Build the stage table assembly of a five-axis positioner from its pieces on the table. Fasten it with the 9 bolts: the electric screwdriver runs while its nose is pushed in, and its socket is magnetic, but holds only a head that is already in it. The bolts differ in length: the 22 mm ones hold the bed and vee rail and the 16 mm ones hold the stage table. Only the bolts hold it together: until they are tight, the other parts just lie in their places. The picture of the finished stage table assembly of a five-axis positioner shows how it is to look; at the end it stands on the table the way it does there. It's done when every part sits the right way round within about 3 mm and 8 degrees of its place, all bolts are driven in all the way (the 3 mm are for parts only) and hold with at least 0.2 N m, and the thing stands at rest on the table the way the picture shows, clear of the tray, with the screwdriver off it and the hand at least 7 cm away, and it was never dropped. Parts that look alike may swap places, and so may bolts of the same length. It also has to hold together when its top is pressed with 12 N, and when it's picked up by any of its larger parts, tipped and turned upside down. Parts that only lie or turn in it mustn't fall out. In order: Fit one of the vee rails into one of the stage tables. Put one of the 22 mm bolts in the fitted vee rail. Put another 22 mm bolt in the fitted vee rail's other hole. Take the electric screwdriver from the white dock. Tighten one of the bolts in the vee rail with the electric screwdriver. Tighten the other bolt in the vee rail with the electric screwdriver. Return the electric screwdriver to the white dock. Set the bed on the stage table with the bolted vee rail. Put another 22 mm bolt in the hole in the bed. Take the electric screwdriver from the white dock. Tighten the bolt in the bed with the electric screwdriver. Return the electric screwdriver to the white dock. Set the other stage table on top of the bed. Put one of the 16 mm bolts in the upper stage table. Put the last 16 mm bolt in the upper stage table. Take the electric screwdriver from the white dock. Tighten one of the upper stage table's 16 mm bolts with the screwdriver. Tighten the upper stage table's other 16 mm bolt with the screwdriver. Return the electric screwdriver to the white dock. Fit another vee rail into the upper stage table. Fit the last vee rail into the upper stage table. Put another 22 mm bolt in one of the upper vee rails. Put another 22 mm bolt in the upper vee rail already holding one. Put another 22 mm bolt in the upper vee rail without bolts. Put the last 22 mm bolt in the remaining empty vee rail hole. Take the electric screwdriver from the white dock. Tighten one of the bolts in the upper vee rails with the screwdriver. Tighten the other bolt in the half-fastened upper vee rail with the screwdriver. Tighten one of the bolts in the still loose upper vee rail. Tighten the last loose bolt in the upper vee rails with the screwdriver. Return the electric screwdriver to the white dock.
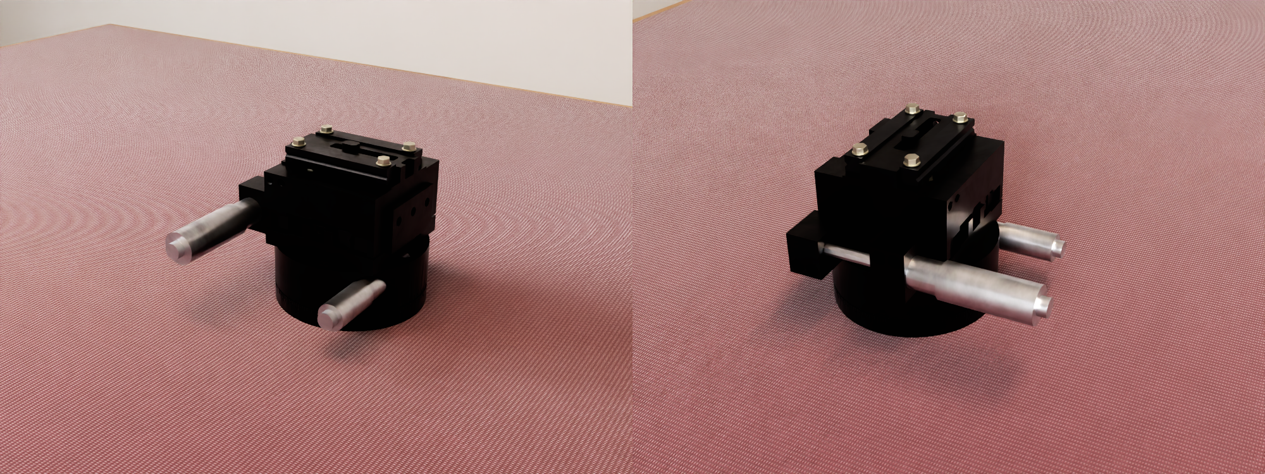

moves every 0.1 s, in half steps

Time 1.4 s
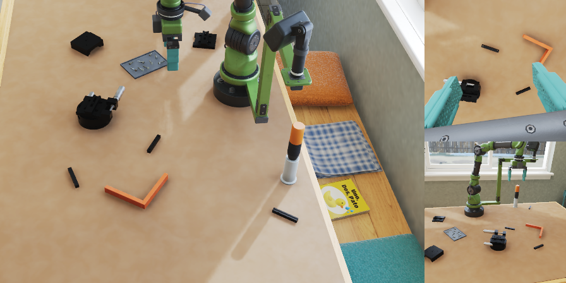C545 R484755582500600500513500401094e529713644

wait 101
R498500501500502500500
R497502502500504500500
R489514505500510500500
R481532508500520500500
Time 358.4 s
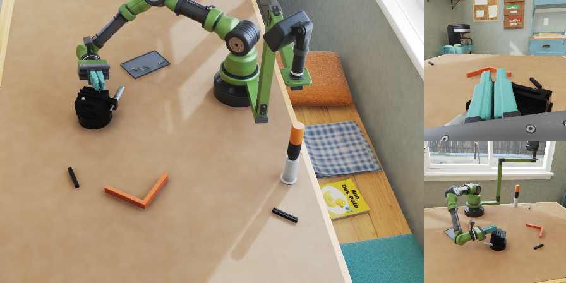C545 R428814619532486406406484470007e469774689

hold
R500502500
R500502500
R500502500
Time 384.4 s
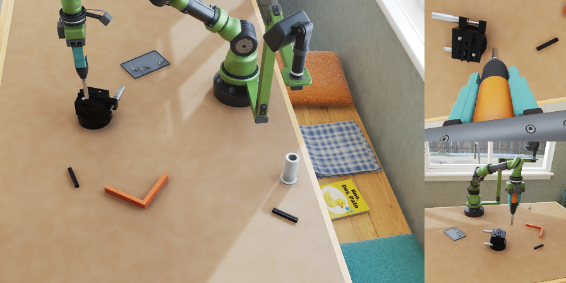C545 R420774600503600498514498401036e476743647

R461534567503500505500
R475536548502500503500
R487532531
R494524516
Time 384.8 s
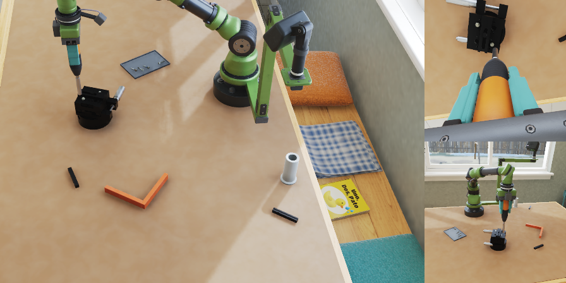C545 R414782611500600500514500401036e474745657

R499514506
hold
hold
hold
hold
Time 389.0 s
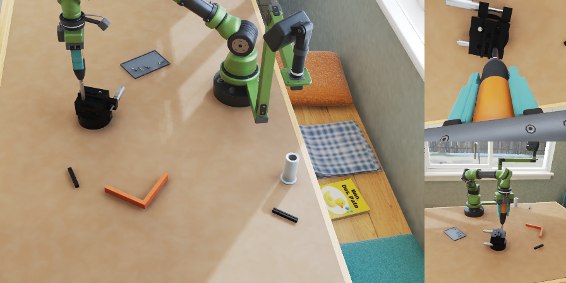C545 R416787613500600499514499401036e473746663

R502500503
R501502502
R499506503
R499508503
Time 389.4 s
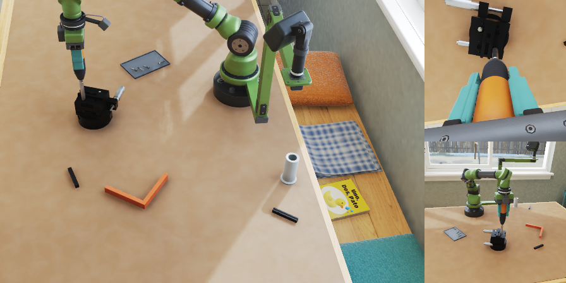C545 R416787613500600499514499401036e473746663

R501510502
hold
hold
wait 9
R498500501
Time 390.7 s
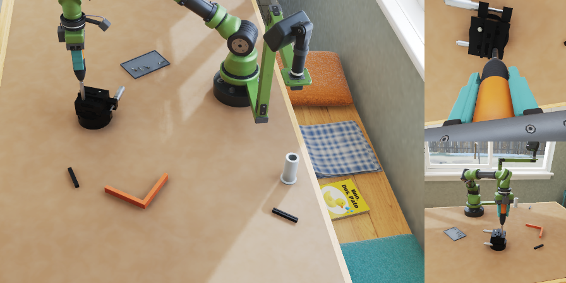C545 R416788613500600499514499401036e473746664

R497496499
R500498500
R501498502
R502498503
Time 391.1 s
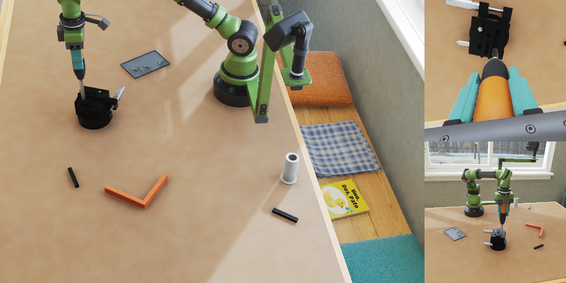C545 R416787613500600499514499401036e473746663

R502500503
R501504502
R501506502
R501510502
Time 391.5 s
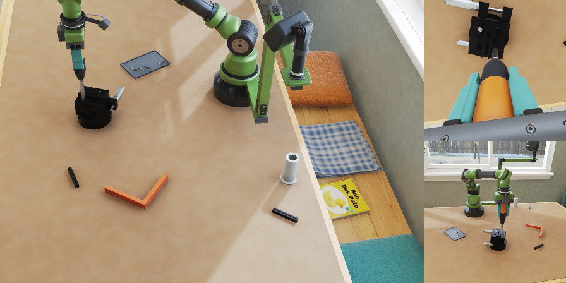C545 R416787613500600499514499401036e474746664

hold
hold
hold
hold
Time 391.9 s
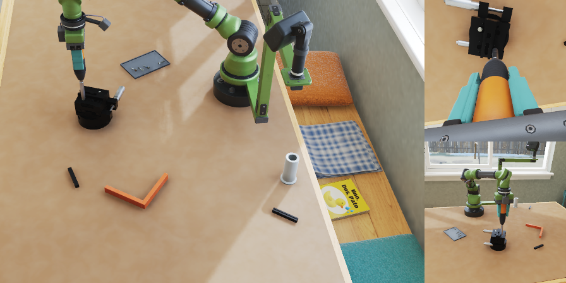C545 R416787613500600499514499401036e473746664

hold
hold
hold
hold
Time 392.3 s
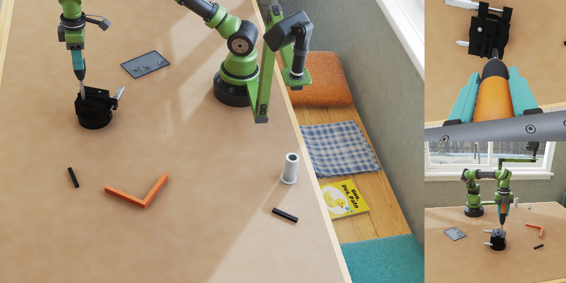C545 R416787613500600499514499401036e473746664

hold
hold
hold
R501504502
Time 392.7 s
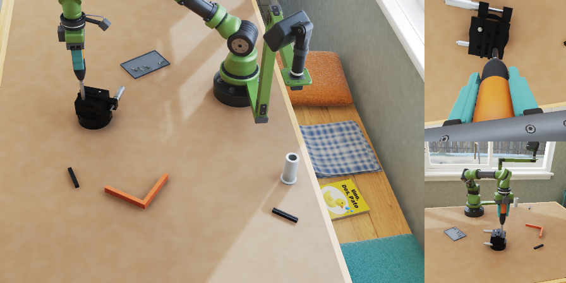C545 R416787613500600499514499401036e473746664

R500500500
R500496500
R501496502
hold
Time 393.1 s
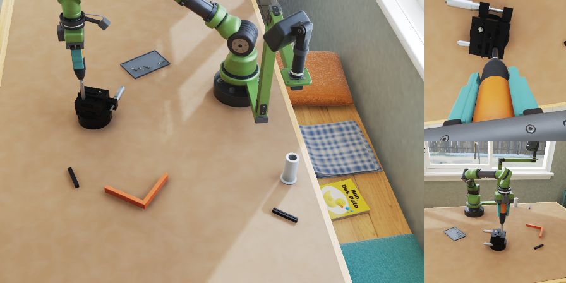C545 R416787613500600499514499401036e474746663

R501498502
R501500502
R501504502
R500506500
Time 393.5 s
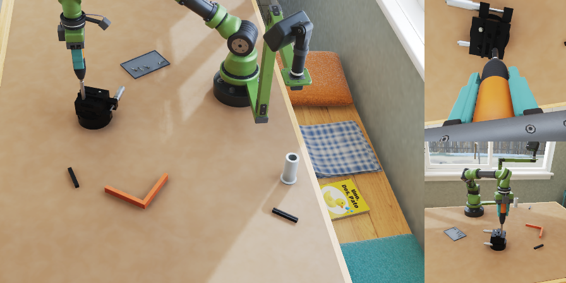C545 R416787613500600499514499401036e474746663

R500510500
R501510502
hold
hold
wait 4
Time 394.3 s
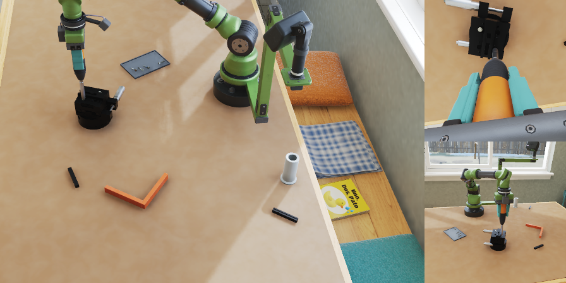C545 R416787613500600499514499401036e474746664

hold
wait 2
R501506502
R500502500
R497498499
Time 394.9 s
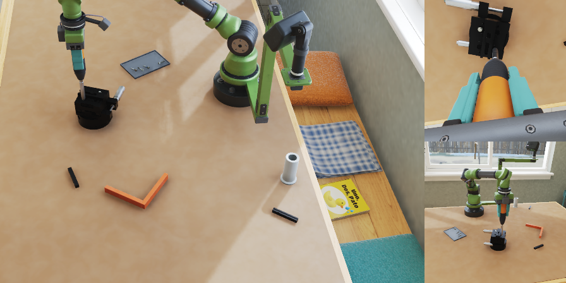C545 R416787613500600499514499401036e474746663

R500498500
R502498503
hold
R502500503
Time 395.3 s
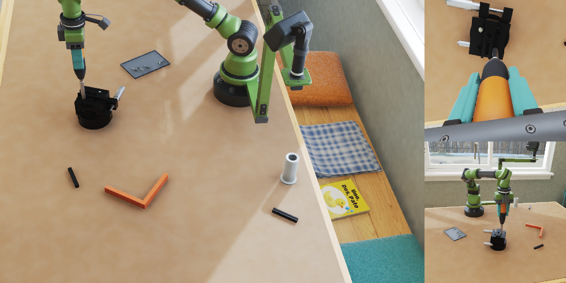C545 R416787613500600499514499401036e474746663

R501502502
R500504500
R502504499
R503506501
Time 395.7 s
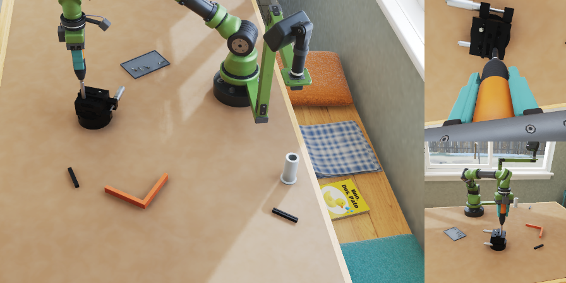C545 R416788613500600500514500401036e474746663

R501506502
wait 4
R500506500
hold
R499508498
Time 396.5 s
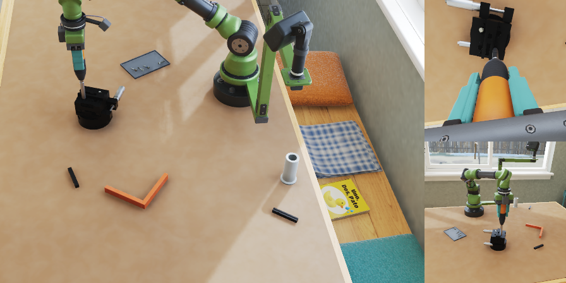C545 R416788613500600499514499401036e474746664

R499512498
R500512500
R500512500
hold
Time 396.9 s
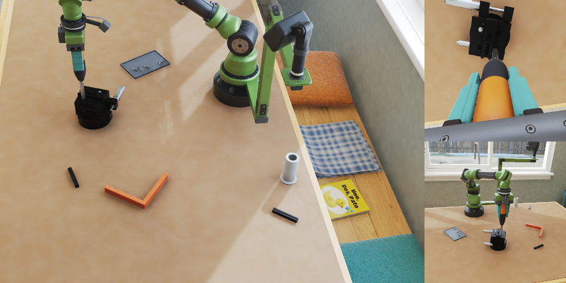C545 R416789613500600499514499401036e474746664

hold
hold
hold
hold
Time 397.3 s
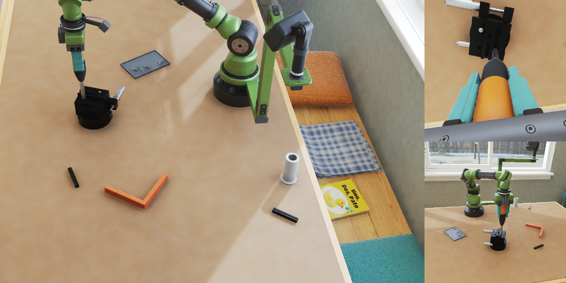C545 R416789613500600499514499401036e473746664

R500510500
hold
R500510500
hold
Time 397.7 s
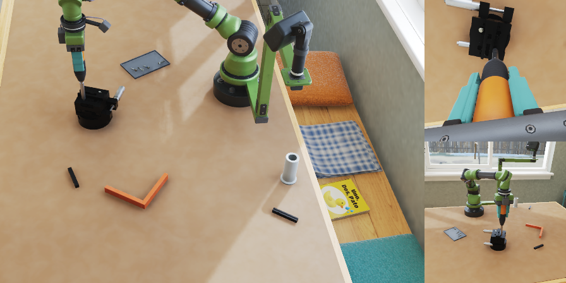C545 R416789613500600499514499401036e473746664

R500510500
hold
hold
R500510500
